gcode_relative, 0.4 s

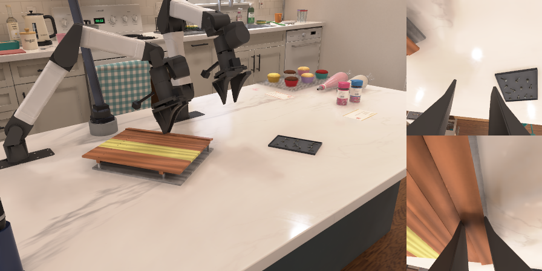R 255 113 811, 44 4 -90, -51 84 -21, 22. L 347 306 894, 43 -7 -90, 15 99 0, 39. Camera 1176 -420 1209, -75 55 -37, 60 80 -3

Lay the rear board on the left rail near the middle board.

T1 G91 G1 X0.0 Y0.0 Z0.0 A0.0 B0.0 C0.2 S36.4
T2 G91 G1 X0.0 Y0.0 Z0.0 A0.0 B0.0 C0.0 S39.3
